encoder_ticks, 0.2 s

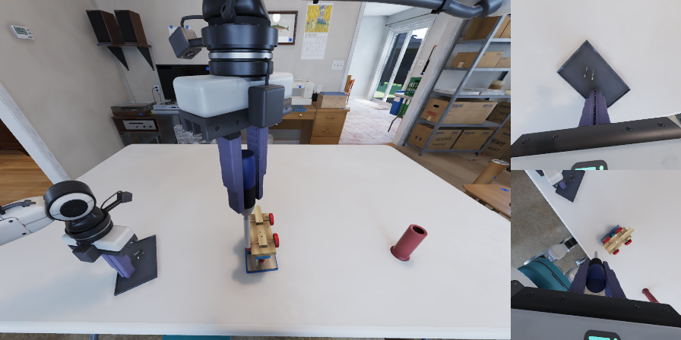R joints 131 10 -93 87 -50 96 31, 360 14 318, 0 0 -100, 73 -69 0, 30. L joints 64 71 -70 113 80 -89 -147, 400 349 15, 0 0 -100, -13 -99 0, 2. Torso joints 267. Base. Camera 159 0 496, 84 0 -54, 0 -100 0
3539,2158,988,3036,1482,3139,2406,30,2774,2857,1249,3334,2960,1040,376,2,267,0,0,2048

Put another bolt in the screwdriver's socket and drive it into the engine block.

3548,2157,978,3034,1490,3134,2460,0,2782,2858,1256,3335,2968,1029,375,0,267,0,0,2048
